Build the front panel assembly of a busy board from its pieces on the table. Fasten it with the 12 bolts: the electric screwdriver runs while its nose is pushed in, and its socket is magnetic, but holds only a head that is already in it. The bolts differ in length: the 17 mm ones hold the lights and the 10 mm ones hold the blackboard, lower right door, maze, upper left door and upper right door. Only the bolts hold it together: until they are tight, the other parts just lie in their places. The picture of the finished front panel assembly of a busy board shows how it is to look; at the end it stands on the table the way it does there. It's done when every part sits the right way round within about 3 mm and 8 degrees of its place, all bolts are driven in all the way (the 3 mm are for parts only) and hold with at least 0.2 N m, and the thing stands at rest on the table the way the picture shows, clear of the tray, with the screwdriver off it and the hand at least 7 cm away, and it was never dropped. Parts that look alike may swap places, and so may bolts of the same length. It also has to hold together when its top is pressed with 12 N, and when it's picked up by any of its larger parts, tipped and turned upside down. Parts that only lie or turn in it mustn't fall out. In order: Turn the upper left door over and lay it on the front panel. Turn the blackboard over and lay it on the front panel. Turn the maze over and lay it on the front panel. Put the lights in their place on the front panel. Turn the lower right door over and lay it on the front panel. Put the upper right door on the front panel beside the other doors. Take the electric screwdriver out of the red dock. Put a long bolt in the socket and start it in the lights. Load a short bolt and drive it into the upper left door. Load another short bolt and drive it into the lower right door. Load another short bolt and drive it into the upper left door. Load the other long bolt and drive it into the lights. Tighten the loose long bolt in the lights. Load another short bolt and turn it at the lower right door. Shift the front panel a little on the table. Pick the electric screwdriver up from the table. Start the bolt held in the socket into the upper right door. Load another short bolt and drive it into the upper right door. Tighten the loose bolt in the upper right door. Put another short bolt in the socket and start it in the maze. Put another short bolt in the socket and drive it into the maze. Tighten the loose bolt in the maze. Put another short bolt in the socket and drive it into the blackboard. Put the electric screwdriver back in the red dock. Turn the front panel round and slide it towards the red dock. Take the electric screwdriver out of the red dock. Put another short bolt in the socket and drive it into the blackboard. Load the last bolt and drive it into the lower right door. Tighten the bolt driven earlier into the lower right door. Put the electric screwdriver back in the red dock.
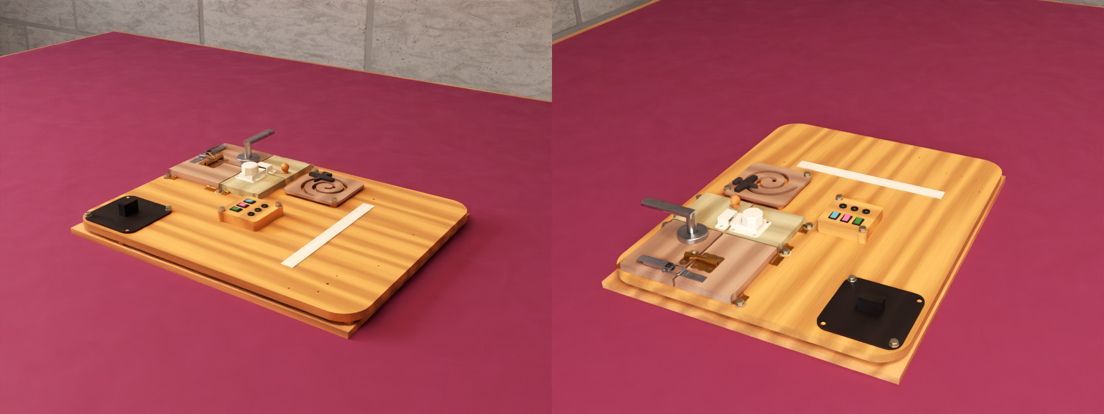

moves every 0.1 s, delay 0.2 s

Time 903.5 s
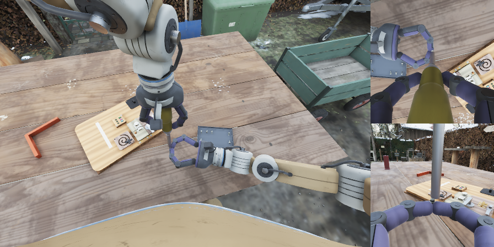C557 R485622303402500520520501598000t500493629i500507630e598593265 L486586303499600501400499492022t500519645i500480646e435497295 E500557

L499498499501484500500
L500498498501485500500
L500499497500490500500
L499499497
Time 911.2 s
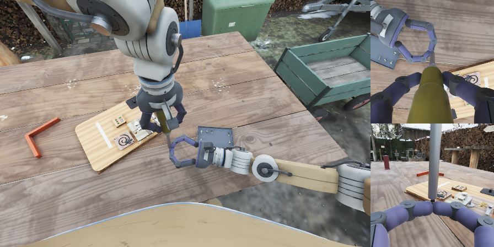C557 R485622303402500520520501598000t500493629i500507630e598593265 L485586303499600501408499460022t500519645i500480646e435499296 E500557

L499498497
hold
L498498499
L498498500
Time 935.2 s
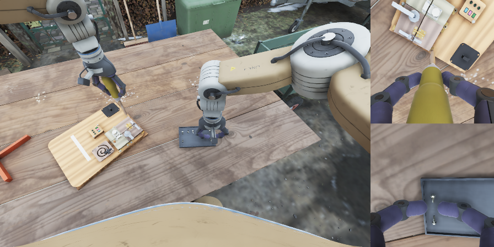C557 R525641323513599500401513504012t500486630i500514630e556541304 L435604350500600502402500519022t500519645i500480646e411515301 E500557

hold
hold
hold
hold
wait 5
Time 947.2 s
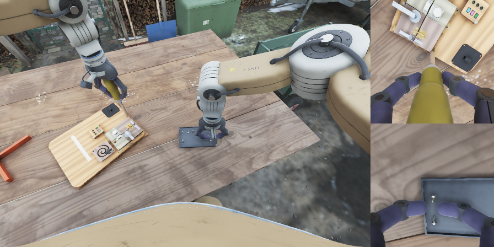C557 R525642323513599500401513504012t500486630i500514630e556541304 L435606349501600502402500519022t500519645i500480646e409524302 E500557

L502498499i500543474
hold
L501499500
L500499499
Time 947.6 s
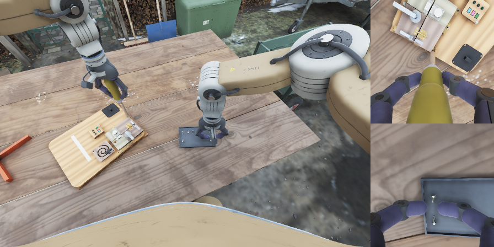C557 R525642323513599500401513504012t500486630i500514630e556541304 L436606349500600502402500519022t500519645i500481646e409524303 E500557

L500498498
L499498498
hold
L500499497
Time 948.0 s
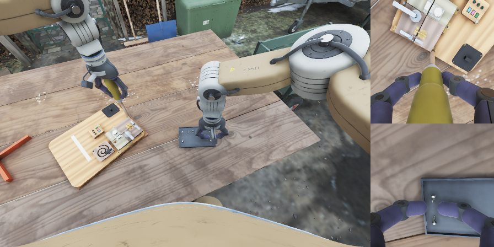C557 R525642323513599500401513504012t500486630i500514630e556541304 L435606350501600502402500519022t500519645i500480646e409524303 E500557

L502498497
L502498498
hold
hold
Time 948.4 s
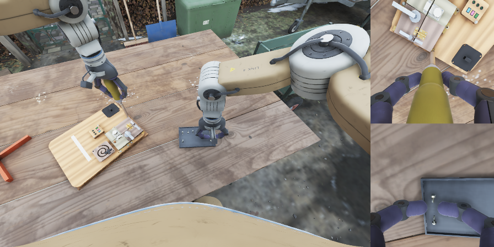C557 R525642323513599500401513504012t500486630i500514630e556541304 L435606349501600502402500519022t500519645i500480646e409524302 E500557

hold
hold
Le503512502
hold
hold
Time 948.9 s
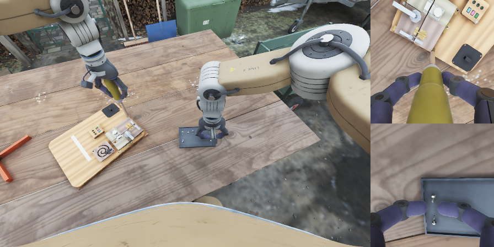C557 R525642323513599500401513504012t500486630i500514630e556541303 L435606349500600502402500519022t500519645i500480646e409524302 E500557

hold
hold
hold
hold
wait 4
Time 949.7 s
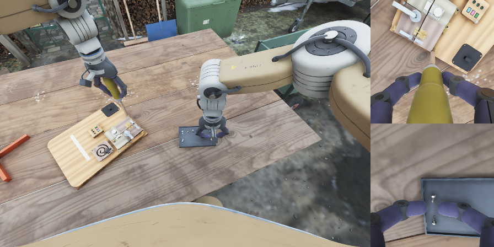C557 R525641323513599500401513504012t500486630i500514630e557540304 L435605349500600502402500519022t500519645i500480646e409526303 E500557

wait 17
L501499498
hold
hold
L501498498
L500498499
hold
L500499498
L500499497
L501498496
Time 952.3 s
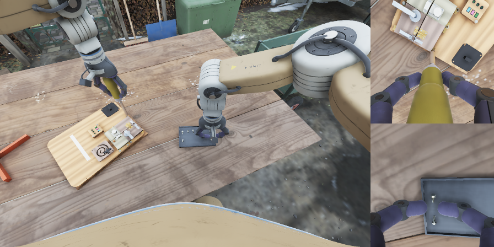C557 R525641323513599500401513504012t500486630i500514630e557540304 L435605349501600502402500519022t500519645i500480646e409526303 E500557

L502498496
L503499497
L503499499
L502498500
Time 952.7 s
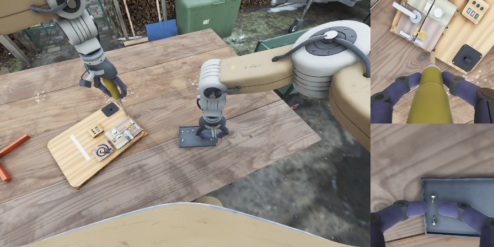C557 R525641323513599500401513504012t500486630i500514630e557540304 L435605349500600502402500519022t500519645i500480646e408526302 E500557

hold
L500498499
L500498499
L499499499
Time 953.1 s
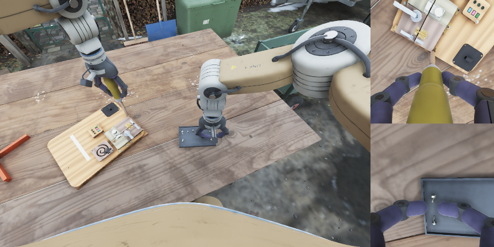C557 R525641323513599500401513504012t500486630i500514630e557540304 L436605349500600502402500519022t500519645i500480646e409526303 E500557

L499498498
hold
L501499497
hold
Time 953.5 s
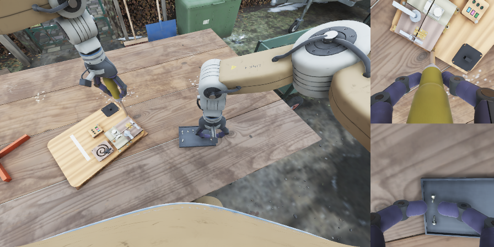C557 R525641323513599500401513504012t500486630i500514630e557540304 L435605349501600502402500519022t500519645i500480646e409526303 E500557

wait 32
L501498498
hold
L502499498
hold
L501498498
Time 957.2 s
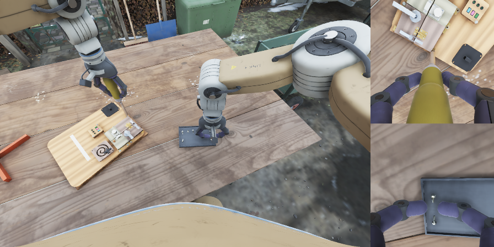C557 R525641323513599500401513504012t500486630i500514630e557540304 L435605349500600502402500519022t500519645i500480646e409526303 E500557

L499498499
hold
L500499497
hold
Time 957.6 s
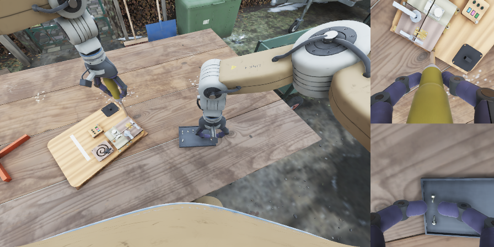C557 R525641323513599500401513504012t500486630i500514630e557540304 L435605349500600502402500519022t500519645i500480646e409526303 E500557

L501498496
L502498497
L503498498
L503498499t500470484
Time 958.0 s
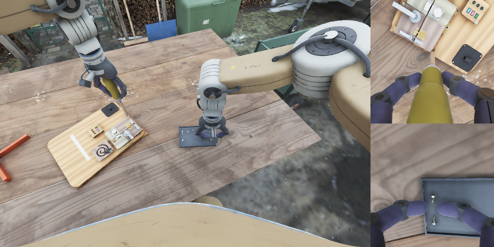C557 R525641323513599500401513504012t500486630i500514630e557540304 L435605349501600502402500519022t500519645i500480646e408526302 E500557

L503498500
L502499500
L500499499
L499498499
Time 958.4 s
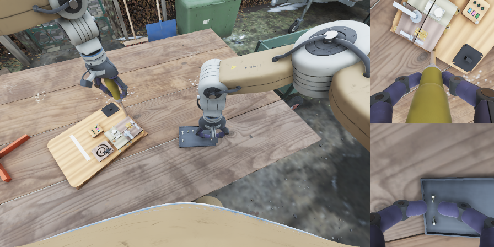C557 R525640323513599500401513504012t500486630i500514630e557540304 L436605349500600502402500519022t500519645i500480646e409526303 E500557

L499498498
hold
L500499497
L501499497
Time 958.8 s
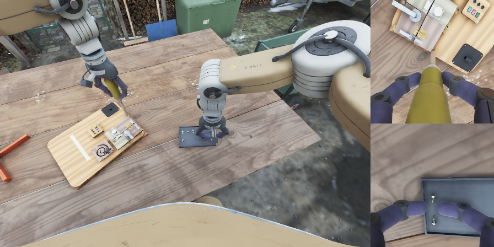C557 R525640323513599500401513504012t500486630i500514630e557540304 L436605349500600502402500519022t500519645i500480646e409526303 E500557

hold
L502499498t500471485
hold
hold
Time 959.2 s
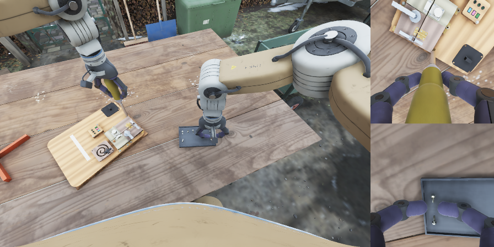C557 R525640323513599500401513504012t500486630i500514630e557540304 L435606349501600502402500519022t500519645i500480646e409526303 E500557

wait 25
Li500544473
hold
hold
hold
L501498499
L502498499
L502499499
hold
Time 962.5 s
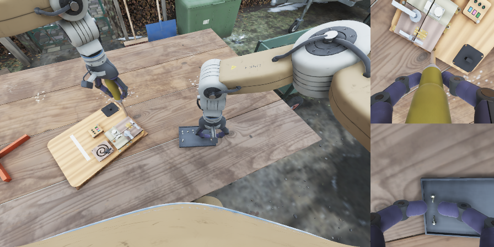C557 R525640323513599500401513504012t500486630i500514630e557540304 L436606349501600502402500519022t500519645i500480646e409526303 E500557

L500499499
hold
L500499498
L500499497
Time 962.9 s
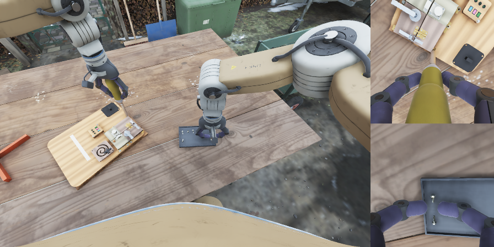C557 R525641323513599500401513504012t500486630i500514630e557540304 L436606350500600502402500519022t500519645i500480646e410527303 E500557

L501499496
L502499496
L503499497
L503498498
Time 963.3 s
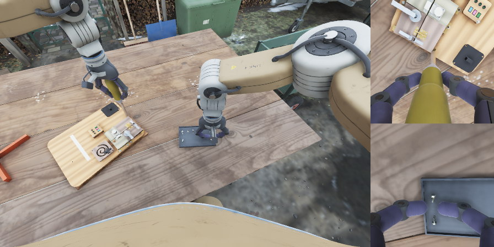C557 R525641323513599500401513504012t500486630i500514630e557540304 L436607349500600502402500519022t500519645i500480646e409527303 E500557

L503498499
L502499500
L501498500
L500498500
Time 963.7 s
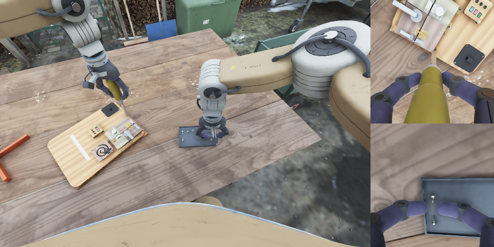C557 R525641323513599500401513504012t500486630i500514630e557540304 L436607349500600502402500519022t500519645i500480646e410527303 E500557

L499498499
L499498498
L499499497
hold
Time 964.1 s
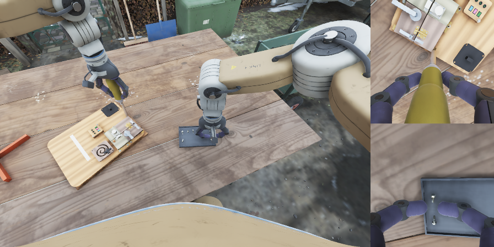C557 R525641323513599500401513504012t500486630i500514630e557540304 L436606350500600502402500519022t500519645i500480646e410527303 E500557

L501498497
L502498498
hold
hold
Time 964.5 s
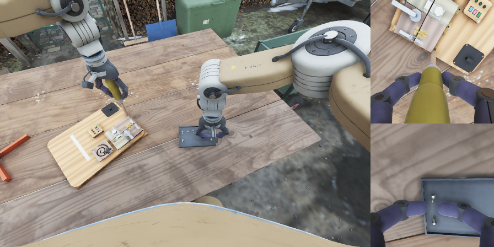C557 R525641323513599500401513504012t500486630i500514630e557540304 L436606349501600502402500519022t500519645i500480646e409527303 E500557

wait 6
L501499498
hold
L500499499
hold
L500498497
hold
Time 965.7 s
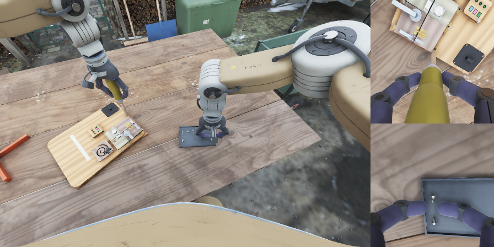C557 R525640323513599500401513504012t500486630i500514630e557540304 L436607350500600502402500519022t500518645i500480646e410527303 E500557

L501499497
L502499497
hold
L502499499
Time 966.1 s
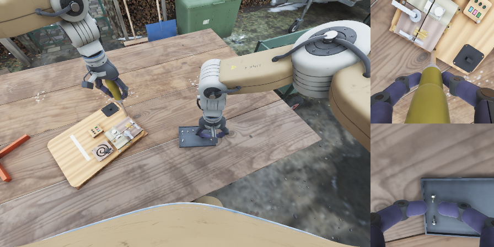C557 R525641323513599500401513504012t500486630i500514630e557540304 L436607349501600502402500519022t500519645i500480646e409527303 E500557

hold
L501498499
hold
L500499499
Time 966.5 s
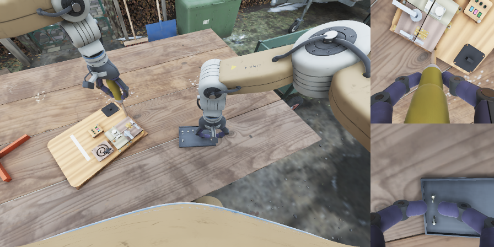C557 R525641323513599500401513504012t500486630i500514630e557540304 L436607349500600502402500519022t500519645i500480646e410527303 E500557

hold
L500498498
hold
L501499498
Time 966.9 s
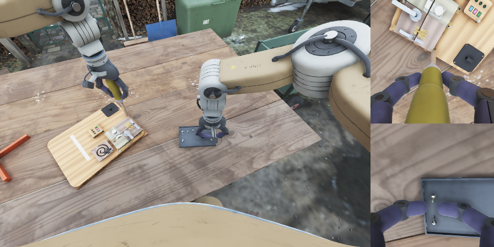C557 R525641323513599500401513504012t500486630i500514630e557540304 L436606350500600502402500519022t500519645i500480646e410527303 E500557

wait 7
L501500498
L501501498
L501502498e503498501
L500502498
L501502498
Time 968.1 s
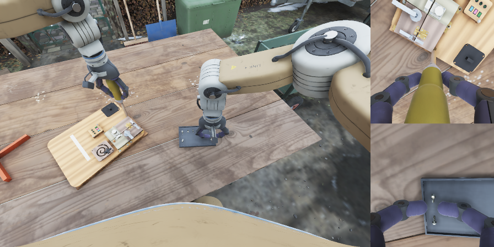C557 R525641323513599500401513504012t500486630i500514630e557540304 L436607350500600502402500519022t500519645i500480646e410527303 E500557

Le503499500
L500502498
hold
hold
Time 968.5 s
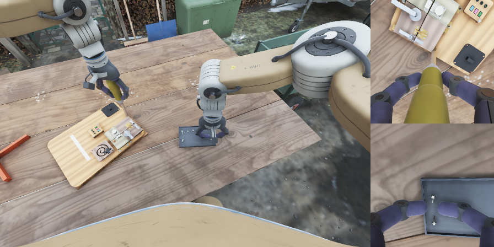C557 R525640323513599500401513504012t500486630i500514630e557540304 L436607350500600502402500519022t500518645i500480646e410524303 E500557

hold
hold
hold
hold
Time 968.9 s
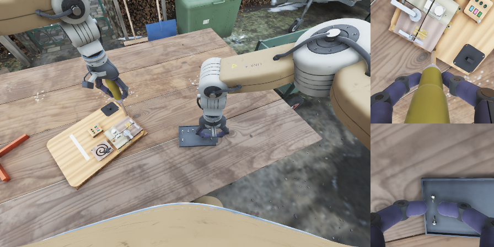C557 R525640323513599500401513504012t500486630i500514630e557540304 L436606350500600503402500519022t500518645i500480646e410524303 E500557

hold
hold
hold
hold
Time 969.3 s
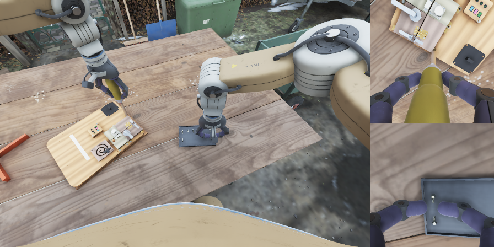C557 R525640323513599500401513504012t500486630i500514630e557540304 L436606350500600502402500519022t500518645i500480646e410524303 E500557

hold
L501501498
L501499498
L501498498e504496501
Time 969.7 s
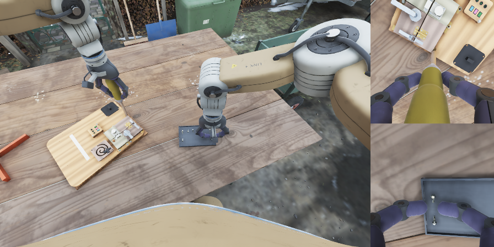C557 R525640323513599500401513504012t500486630i500514630e557540304 L436606350500600502402500519022t500518645i500480646e410524303 E500557

L501498498
hold
hold
hold
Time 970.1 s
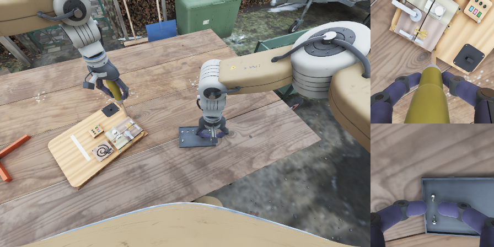C557 R525641323513599500401513504012t500486630i500514630e556541304 L436607350500600502402500519022t500519645i500480646e410524303 E500557

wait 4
L501498498e504497500
hold
hold
hold
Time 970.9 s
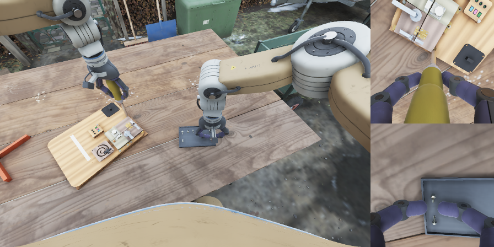C557 R525640323513599500401513504012t500486630i500514630e557540304 L436607350500600502402500519022t500519645i500480646e410523302 E500557

hold
hold
hold
hold
hold
hold
hold
hold
hold
hold
hold
hold
Li500544472
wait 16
L502499499
hold
L501498499
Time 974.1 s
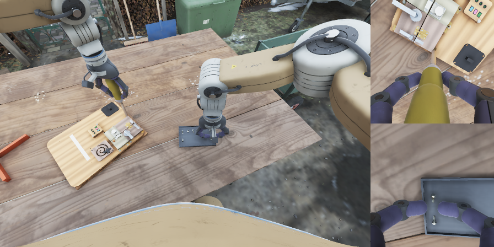C557 R525640323513599500401513504012t500486630i500514630e557540304 L436606349500600502402500519022t500519645i500480646e410522302 E500557

hold
L500499498
L501499497
L502499496
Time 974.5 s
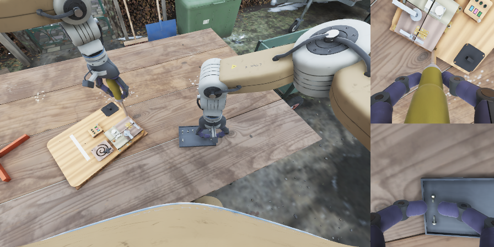C557 R525640323513599500401513504012t500486630i500514630e557540304 L436606350500600502402500519022t500519645i500480646e411522302 E500557

L502498497
L502498498
L502499499
L502499499
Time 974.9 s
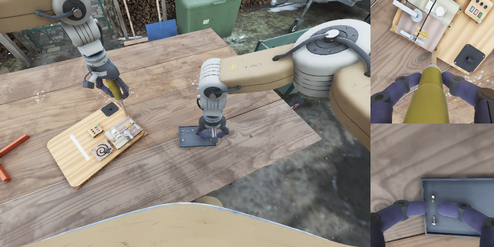C557 R525640323513599500401513504012t500486630i500514630e557540304 L437606349500600502402500519022t500519645i500480646e410522302 E500557

L501498499
L500498500
L500499499
L500499498
